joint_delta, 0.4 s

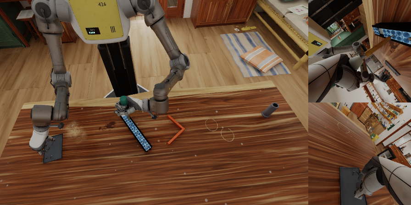R joints 17 13 -11 96 -13 -92 40, 612 -337 47, -13 -10 -99, 85 -52 -6, 0, tips 18 39 122, 19 62 124, 7 47 80, -11 43 71. L joints 19 32 -20 107 116 -66 -157, 542 36 193, 51 -86 -3, 86 51 3, 0, tips 22 -64 116, 22 -41 73, 6 -40 72, -10 -37 66. Torso joints 765. Base. Camera 954 203 869, -56 4 -83, 11 99 -2

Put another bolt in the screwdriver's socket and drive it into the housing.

R513508544457518525643500t500500500i500500500m500499500r500500500 L501502499502498501505500t501493495i501494489m501490492r499492493 B500500500
